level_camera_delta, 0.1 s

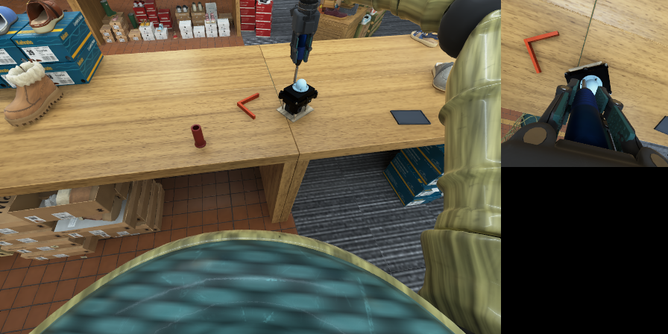R 192 402 837, 1 100 -1, 99 -1 15, 32. Base. Camera 656, 0 81 59, 100 0 0

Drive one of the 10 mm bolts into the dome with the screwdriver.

R500499500500500500468 B500500500
